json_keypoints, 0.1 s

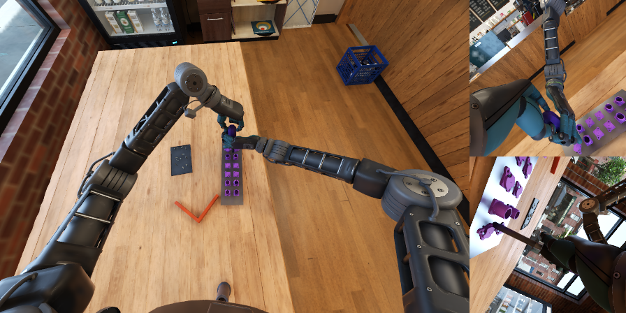R 599 70 138, 81 57 -10, -57 82 7, 0, tips 65 96 79, 22 64 96, 4 57 93, -13 60 94. L 550 58 211, 0 0 -100, -8 100 0, 15, tips 12 -26 124, 15 -68 125, 7 -45 63, -11 -43 56. Base. Head 7 66. Camera 219 7 702, 41 5 -91, 12 -99 0
{"right": {"points": [500.9, 1.2, 150.1, 604.2, 61.8, 137.4, 592.8, 78.2, 138.8], "thumb": [64.8, 95.5, 79.3], "index": [22.0, 63.8, 96.0], "middle": [4.4, 57.0, 92.7], "ring": [-12.5, 60.4, 94.1]}, "left": {"points": [549.8, 58.6, 331.5, 548.1, 75.7, 211.4, 551.0, 40.4, 211.6], "thumb": [12.4, -25.8, 123.9], "index": [15.1, -67.5, 125.4], "middle": [6.7, -45.0, 62.7], "ring": [-10.7, -42.9, 55.5]}, "base": [0.0, 0.0, 0.000], "head": [0.122, 1.144]}

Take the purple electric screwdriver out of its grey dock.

{"right": {"points": [501.3, -0.2, 150.1, 604.4, 60.7, 138.0, 593.0, 77.1, 139.4], "thumb": [64.4, 95.7, 79.4], "index": [21.9, 60.6, 93.0], "middle": [4.8, 55.2, 89.1], "ring": [-12.1, 57.4, 91.2]}, "left": {"points": [550.3, 59.3, 331.5, 548.3, 79.9, 211.5, 551.8, 38.6, 211.5], "thumb": [13.6, -19.8, 123.9], "index": [15.6, -71.1, 125.4], "middle": [6.7, -44.6, 63.7], "ring": [-10.7, -42.4, 56.5]}, "base": [0.0, -0.1, 0.000]}
